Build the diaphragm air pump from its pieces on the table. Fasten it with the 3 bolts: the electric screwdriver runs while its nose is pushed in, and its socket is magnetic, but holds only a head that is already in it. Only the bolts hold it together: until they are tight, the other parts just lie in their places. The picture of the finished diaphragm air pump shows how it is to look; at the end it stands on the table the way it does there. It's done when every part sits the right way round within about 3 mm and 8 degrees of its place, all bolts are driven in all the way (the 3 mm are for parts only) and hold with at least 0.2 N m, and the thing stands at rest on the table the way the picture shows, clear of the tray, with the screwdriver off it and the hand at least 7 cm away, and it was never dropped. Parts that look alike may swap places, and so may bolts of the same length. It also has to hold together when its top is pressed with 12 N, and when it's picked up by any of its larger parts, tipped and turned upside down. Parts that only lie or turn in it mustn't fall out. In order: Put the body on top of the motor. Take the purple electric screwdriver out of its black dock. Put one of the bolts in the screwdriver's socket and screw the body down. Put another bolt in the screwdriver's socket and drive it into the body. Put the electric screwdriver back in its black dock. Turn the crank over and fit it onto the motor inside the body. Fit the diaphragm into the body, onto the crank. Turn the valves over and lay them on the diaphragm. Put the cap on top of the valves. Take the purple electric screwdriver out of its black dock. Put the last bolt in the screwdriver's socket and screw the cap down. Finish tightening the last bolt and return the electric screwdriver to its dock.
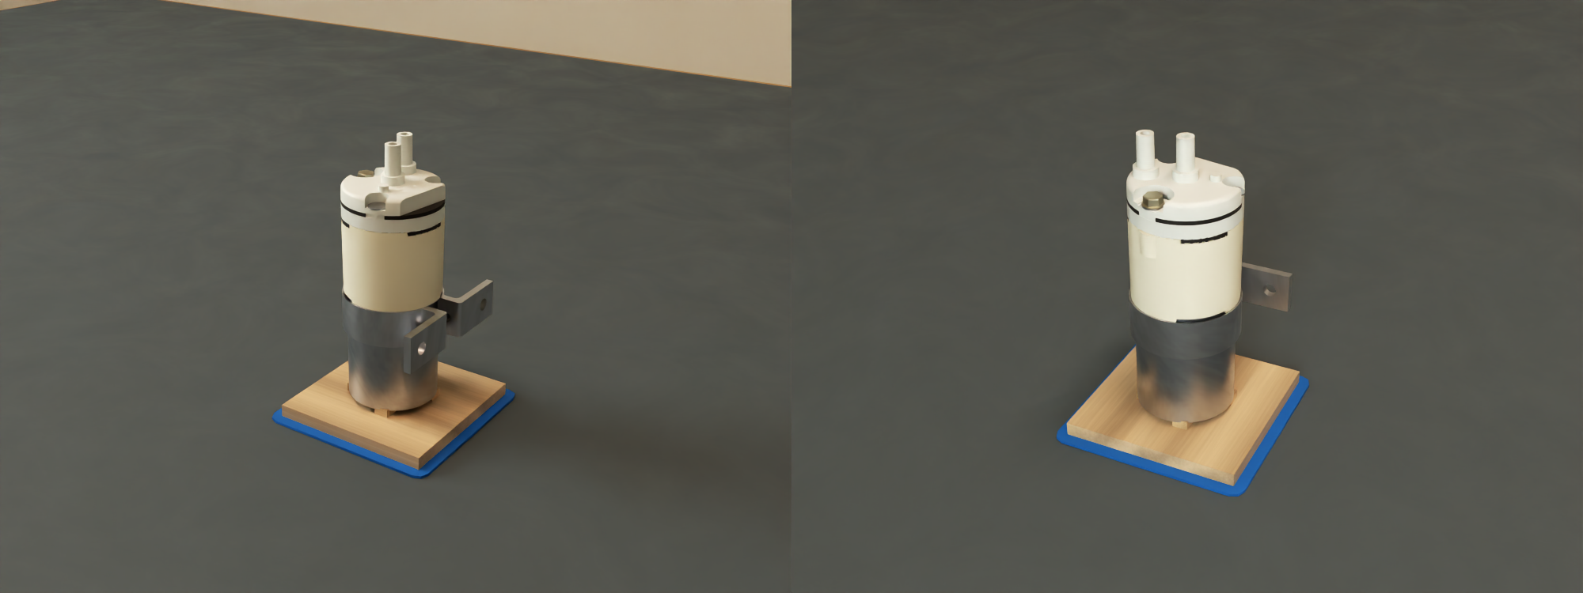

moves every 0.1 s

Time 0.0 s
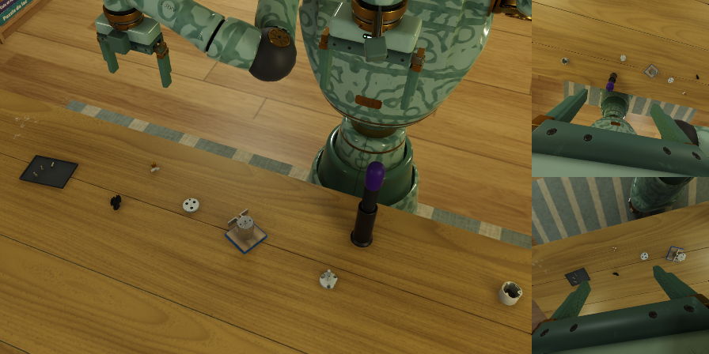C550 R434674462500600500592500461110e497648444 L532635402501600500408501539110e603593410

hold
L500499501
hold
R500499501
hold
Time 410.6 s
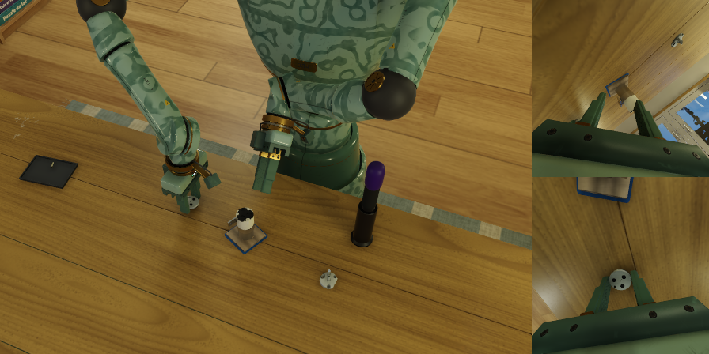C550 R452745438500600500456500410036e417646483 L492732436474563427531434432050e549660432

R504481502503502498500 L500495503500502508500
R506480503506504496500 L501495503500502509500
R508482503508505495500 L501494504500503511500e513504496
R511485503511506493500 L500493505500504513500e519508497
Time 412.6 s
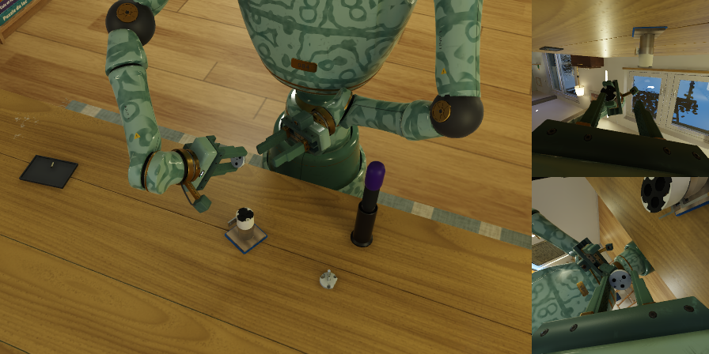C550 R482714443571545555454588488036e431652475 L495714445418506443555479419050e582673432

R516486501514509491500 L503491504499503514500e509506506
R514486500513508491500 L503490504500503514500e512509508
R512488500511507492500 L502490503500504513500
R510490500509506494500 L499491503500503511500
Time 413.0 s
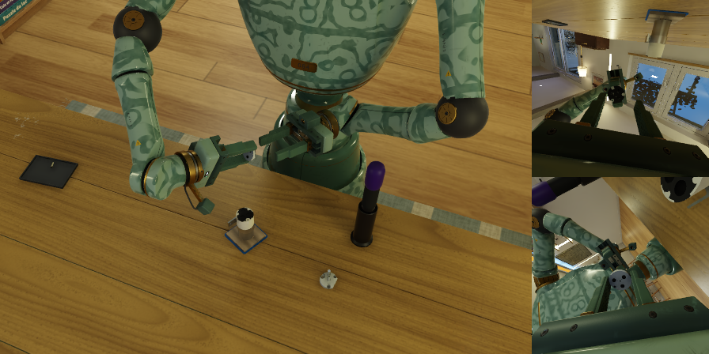C550 R487708443581526552464593510036e434656476 L496711447416490447554490417050e585675434

R507493501507504495500 L496492501500502509500
R504495502504503497500 L495493499500502508500
L494494497499502505500
L493495497499501503500
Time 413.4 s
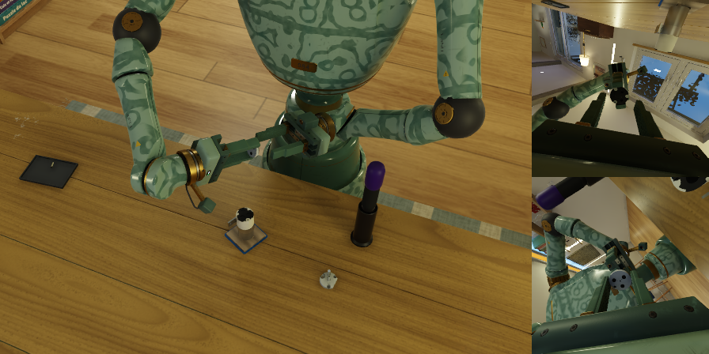C550 R489707444584520551468593516036e433658477 L494708446416481449553494415050e584676435

L493496497500500502500
L494497497
L496498498
L498499499
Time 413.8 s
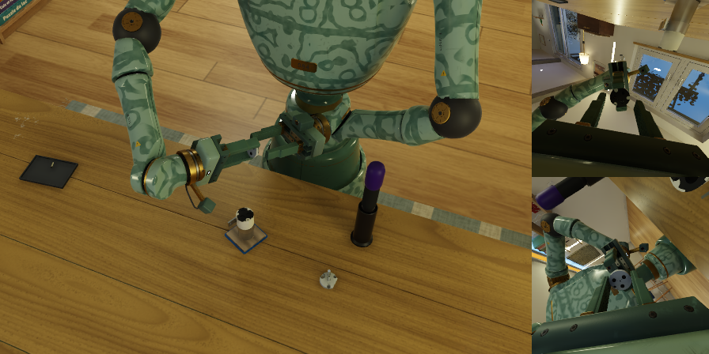C550 R489707444584520551468593516036e433658477 L491707445416480449553495415050e582676435

hold
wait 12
L500499500500500500496
L498499499499500501500
L496499499499500502500
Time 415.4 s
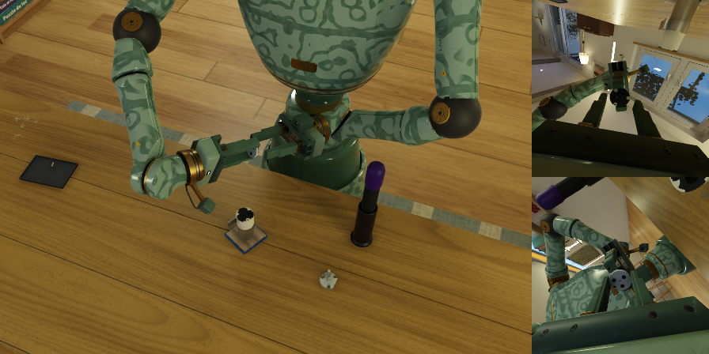C550 R489707444584520551468593516036e433658477 L491707444416480449553495415046e582676435

L494499499498499504500
L493499498497499505500
L494499498497499505500
L496499498498499503500
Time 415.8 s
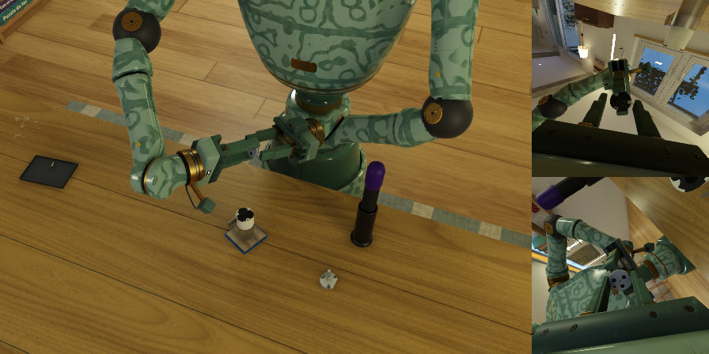C550 R489707444584520551468593516036e433658477 L488707444419473449554496416046e579678437

L498499499499500502500
hold
hold
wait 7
L500500500
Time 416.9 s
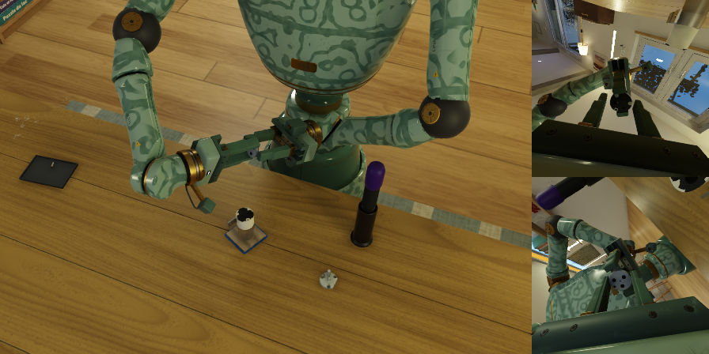C550 R489707444584520551468593516036e433658477 L488706443419471449554496416046e579678437

L500501500
L501501500
hold
hold
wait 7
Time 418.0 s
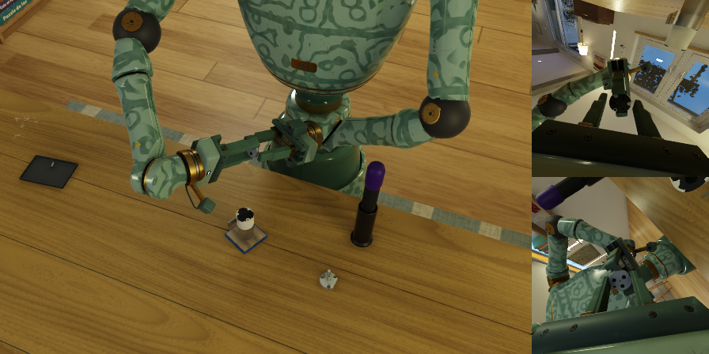C550 R489707444584520551468593516036e433658477 L488707443419471449554496416046e579679438

L500500500500500500488
hold
R500500500500500499497
hold
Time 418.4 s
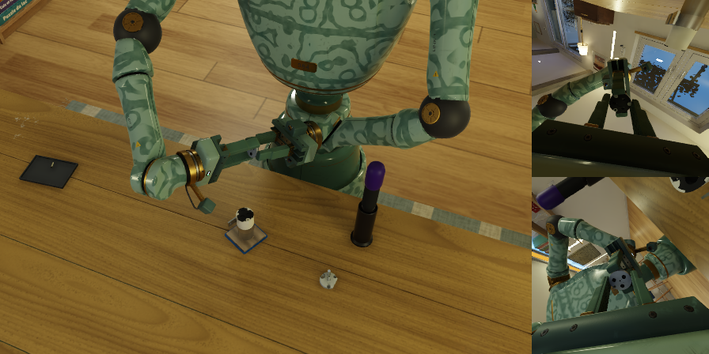C550 R489707444584520551469594516036e433658477 L488707443419471449554496416036e579679438

R500499501500500500500 L500499501
R500499501
hold
hold
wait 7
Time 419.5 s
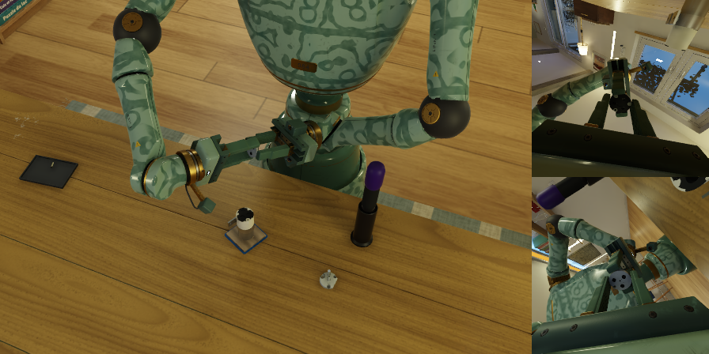C550 R489707444584520551469594516036e433658477 L488707443419471449554496416036e579679438

R500500500500500500514
hold
hold
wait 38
R499499500 L502500501
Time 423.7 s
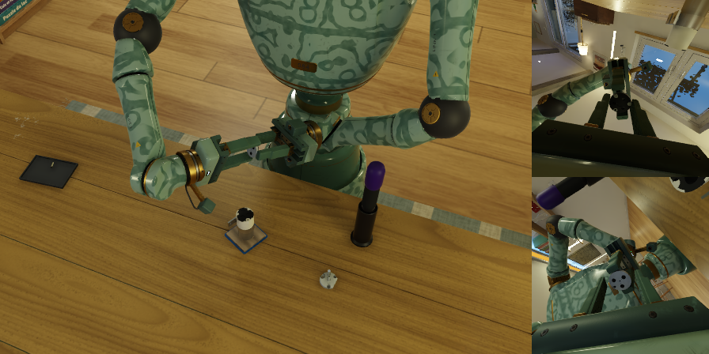C550 R489707444584520551469594516050e433658477 L488707443419471449554496416036e579679438

R498499499 L505501503
R496498497 L508501503501499500500
R494497496 L510501501503498500500
R490498496500500501500 L511500498506496500500
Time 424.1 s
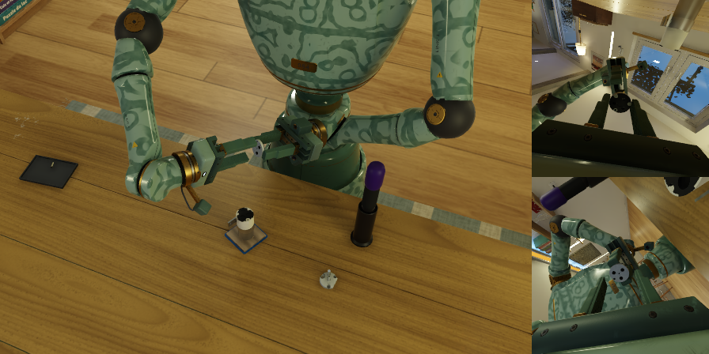C550 R486706442584520551468594516050e434657476 L491707444420473446556498417036e581679438

R486499496499500502500 L511499495509495499500
R481500497499501503500 L510497492512493499500
R477501499498501504500 L509496488514492499500
R474502502497501506500 L507495485515491499500
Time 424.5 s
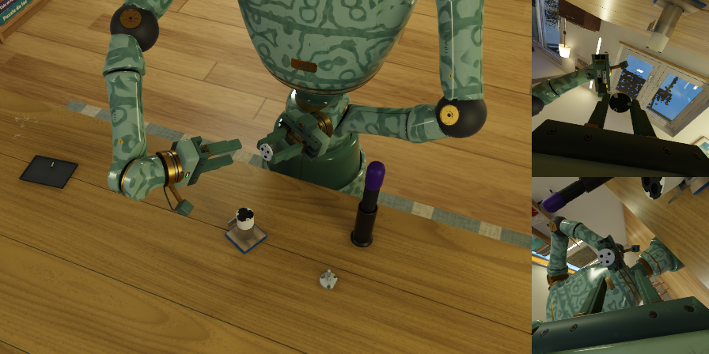C550 R478707441583525549464592514050e432655476 L496706439426485434565512425036e587679439

R471503504497501508500 L506496484516490499500e508498500
R469505506497501509500 L505497486517490499500
R467508509496502510500 L505498487516490499500
R466509510495502511500 L504499488516490499500
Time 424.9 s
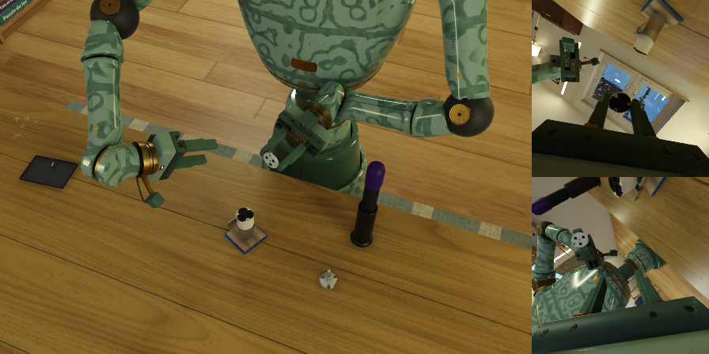C550 R464709444580539545452587510050e423651481 L498705433437504423575528440036e590679439

R464508511495502511500 L503498489516490499500
R465508511496502511500 L502499490517490498500
R466508510495502511500 L502500491517491499500
R466508510495501511500 L501500491516491499500
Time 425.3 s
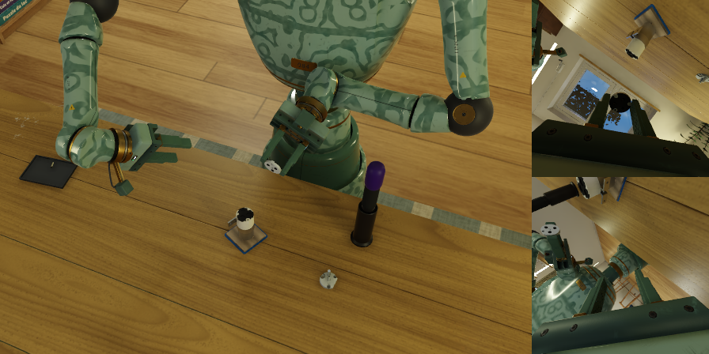C550 R449713448574555539438578506050e413646488 L498705429448525418583539460036e591681442

R466507510496502511500 L500501490516490499500e493505504
R466507509496502511500 L499501490516490499500
R466507509495502511500 L499502490516490498500
R466507509495502511500 L499503492516491498500
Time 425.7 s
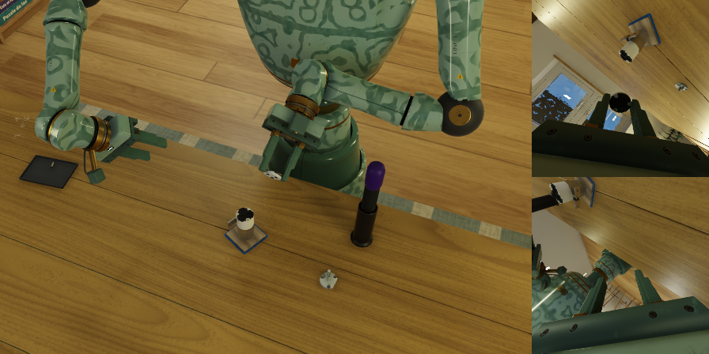C550 R434716452565569533427568503050e406642496 L498706424461546420588544482036e588684444

R467506508496502511500 L498503494515491499500
R467507509496501510500 L498505494515491499500
R465509510496501511500 L497505494516490499500
R464510510495502511500 L496505496516490499500
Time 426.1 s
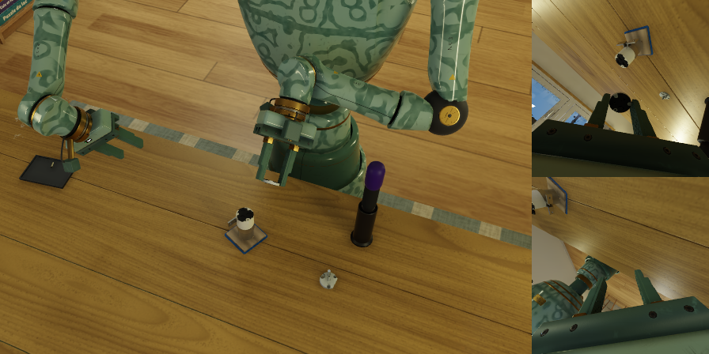C550 R419720456554580527417555501050e401639502 L496708421472564429589544505036e583687448

R465509510495502511500 L495505497516490499500
R466509509495502511500 L495506497517491499500
R467508508496502512500 L494506496517491499500
R466507509496502512500 L494506497516490498500e475501507
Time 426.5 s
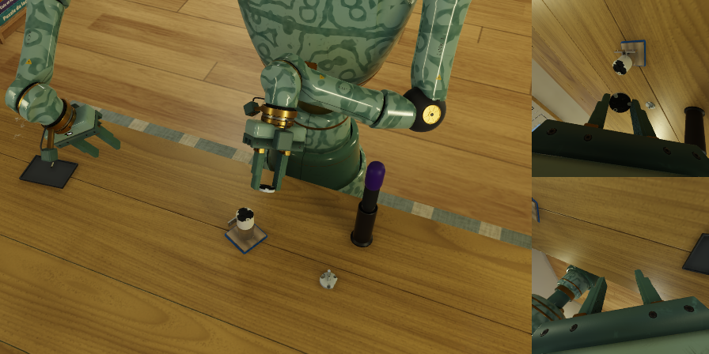C550 R405724460540589520409541500050e398638509 L494711420483581444588539528036e573689453

R465507509495502511500 L493507498516490498500
R465506510495502511500 L491507499516490499500
R465505510495502511500e495493514 L490508499516490499500
R465505509495502511500 L490508500516491499500
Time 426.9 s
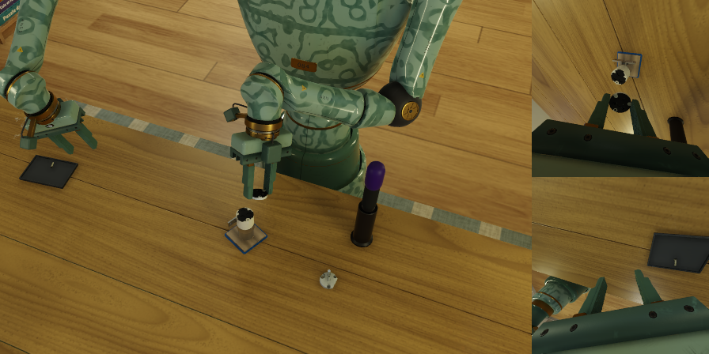C550 R389726464526596512403526501050e395636515 L490714419492593463583527549036e562689456

R465506508495502512500 L489509500516491499500
R465506509496502512500 L489510501516490499500
R467505509496502511500 L488510503516490499500
R469504509496502509500 L488511503515491499500
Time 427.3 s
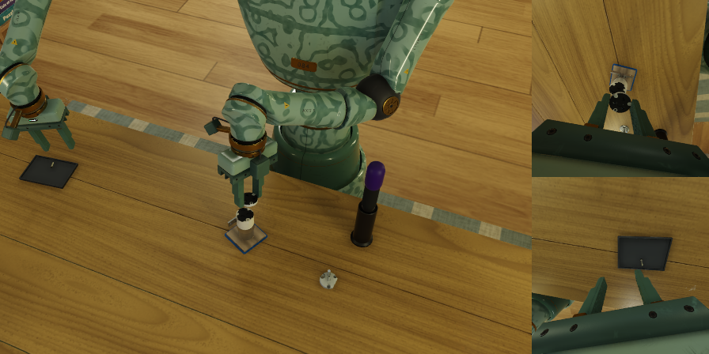C550 R374729468510599505401510503050e394635520 L485719420497599486575511565036e551685457

R473503508496502508500 L488512502513493499500
R478502506497501507500 L490512501510494500500
R484502504498501506500 L493510501507496500500
R489501503499501504500 L496507501504498500500
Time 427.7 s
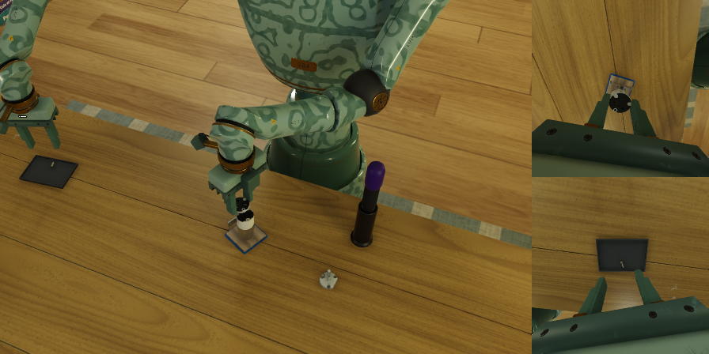C550 R366730470501600501400501504050e393636523 L481724420499600500570501572036e545680455

R493501503499500502500 L498504502
R497500502499500501500 L499502502500499501500
hold
R500499500
hold
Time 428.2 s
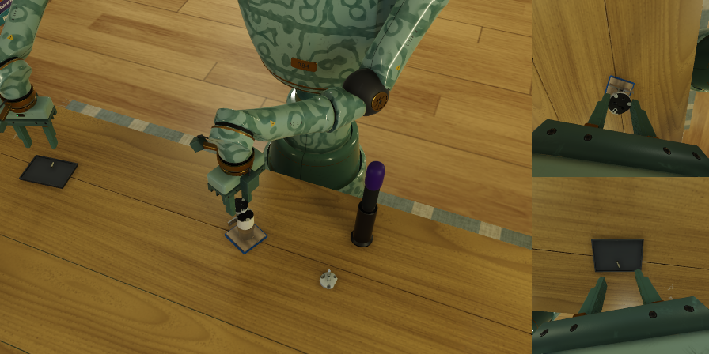C550 R364730470500600500400500504050e393636524 L480725420498600500569501573036e544680455

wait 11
L501499499
L502500497
L504501495
L505503494499500500500
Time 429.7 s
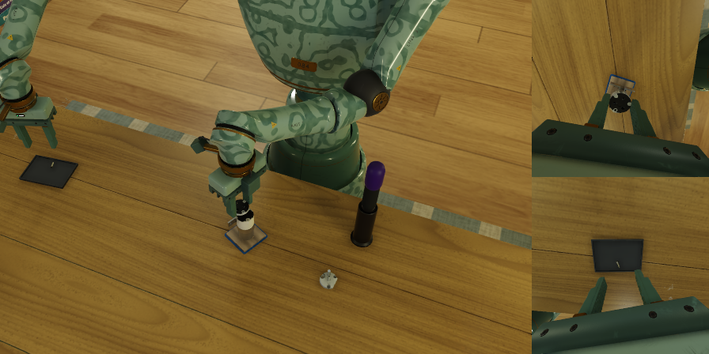C550 R364730470500600500400500504050e393636524 L481725419498600500569501572036e545680454

L506504495
L505504496
L503503498
L501502499
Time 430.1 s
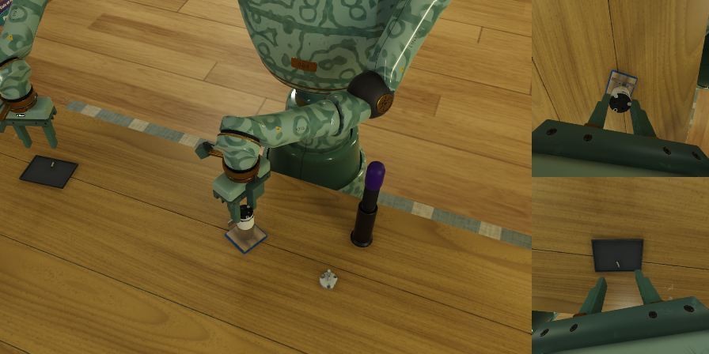C550 R364730470500600500400500504050e393636524 L483727417498600500569501572036e546680453

hold
hold
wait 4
L501500501
hold
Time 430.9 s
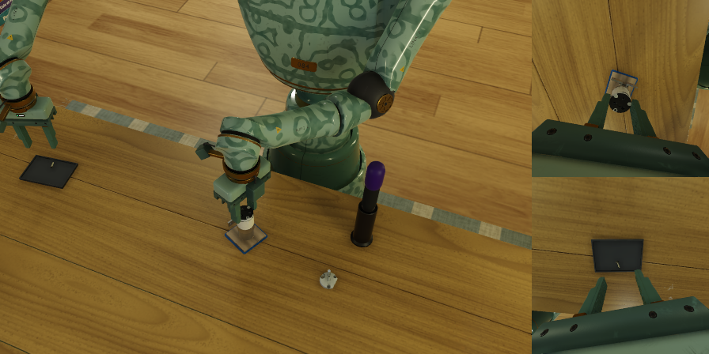C550 R364730470500600500400500504050e393636524 L483727417498600500569501572036e547680453

L500501500
L500501500
hold
L501501500
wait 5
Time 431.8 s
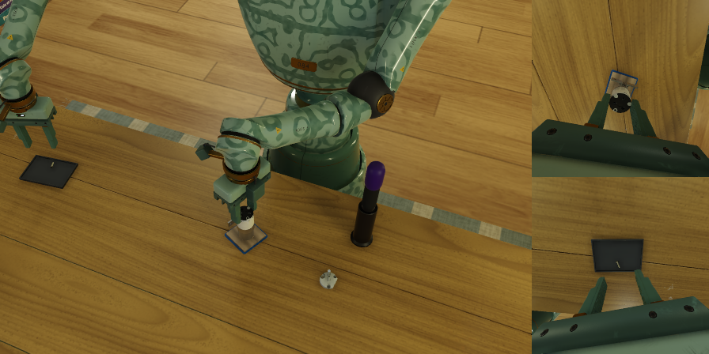C550 R364730470500600500400500504050e393636524 L483728417498600500569501573036e547680453

hold
hold
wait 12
L501501500499500500509
hold
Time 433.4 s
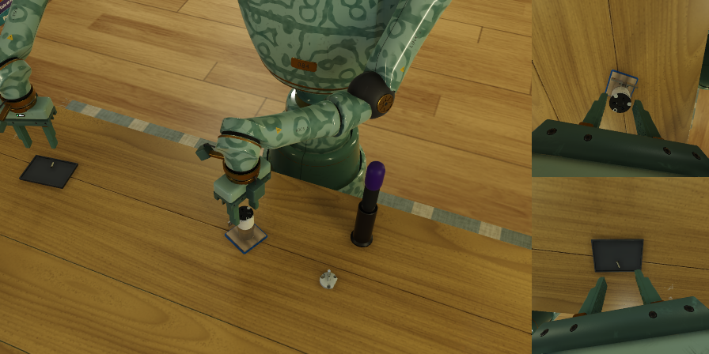C550 R364730470500600500400500504050e393636524 L483728417498600499569502573045e547680453

hold
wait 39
L500498501
L500495500
L501491500
